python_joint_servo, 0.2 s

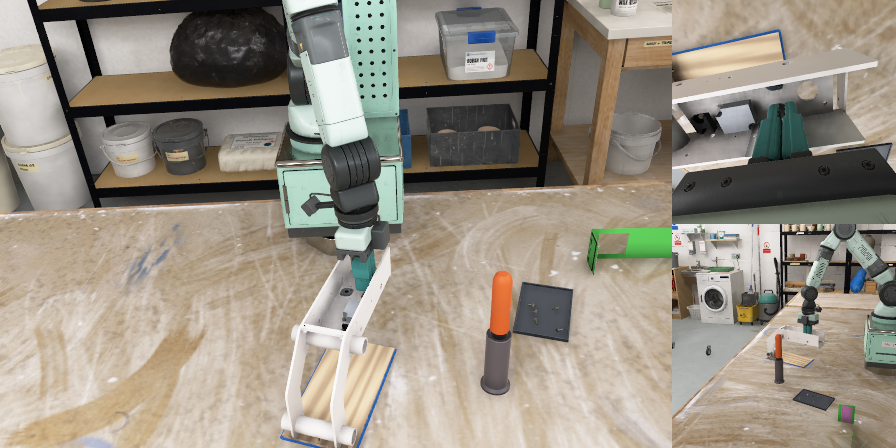R joints 0 34 13 125 -14 21 -49, 385 51 913, 2 5 -100, -95 30 0, 6. Camera 1247 88 1579, -84 -8 -54, -4 100 -8
arm.servo_j([0.008, 0.600, 0.228, 2.178, -0.241, 0.360, -0.854])
arm.gripper.move(0.006)

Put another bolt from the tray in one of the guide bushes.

arm.servo_j([0.002, 0.609, 0.222, 2.181, -0.245, 0.348, -0.850])
arm.gripper.move(0.000)
